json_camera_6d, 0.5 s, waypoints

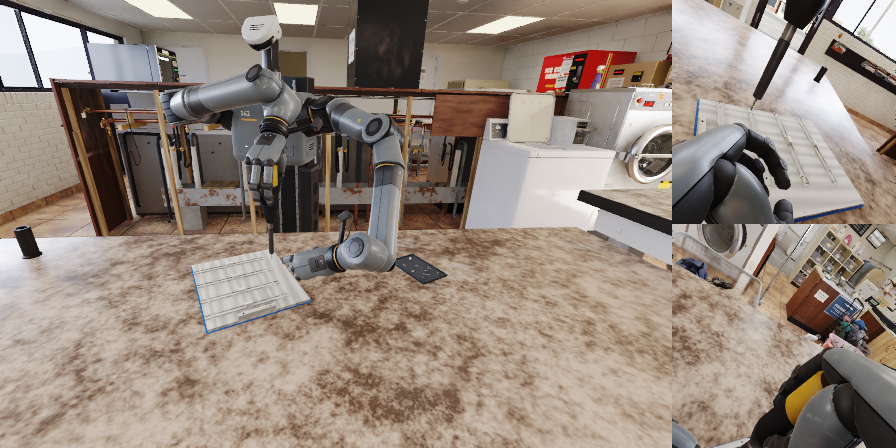R -143 -61 680, -4 94 33, -25 31 -92, 26, tips 17 27 123, 26 70 124, 6 70 124, -14 42 56. L -93 94 817, -28 11 95, 91 -28 30, 1, tips 17 -34 107, 25 -59 109, 6 -44 75, -13 -40 66. Base. Camera 1245, 2 -92 -38
{"right": {"position": [-0.143, -0.061, 0.680], "rotation": [0.968, 0.123, -0.219, -0.248, 0.310, -0.918], "gripper": 0.026, "thumb": [0.017, 0.027, 0.123], "index": [0.026, 0.070, 0.124], "middle": [0.006, 0.070, 0.124], "ring": [-0.014, 0.042, 0.056]}, "left": {"position": [-0.093, 0.094, 0.817], "rotation": [-0.299, -0.954, 0.019, 0.913, -0.280, 0.296], "gripper": 0.001, "thumb": [0.017, -0.034, 0.107], "index": [0.025, -0.059, 0.109], "middle": [0.006, -0.044, 0.075], "ring": [-0.013, -0.040, 0.066]}, "base": [0.000, 0.000, 0.000]}

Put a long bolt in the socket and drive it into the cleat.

{"right": {"position": [-0.144, -0.044, 0.677], "rotation": [0.997, 0.051, -0.065, -0.078, 0.324, -0.943], "gripper": 0.011, "thumb": [0.021, 0.061, 0.109], "index": [0.026, 0.054, 0.119], "middle": [0.005, 0.052, 0.117], "ring": [-0.013, 0.042, 0.056]}, "left": {"position": [-0.052, 0.079, 0.866], "rotation": [-0.129, -0.803, 0.582, 0.991, -0.116, 0.061], "gripper": 0.002, "thumb": [0.017, -0.034, 0.108], "index": [0.025, -0.060, 0.109], "middle": [0.006, -0.044, 0.075], "ring": [-0.013, -0.040, 0.066]}, "base": [0.000, 0.000, 0.000]}
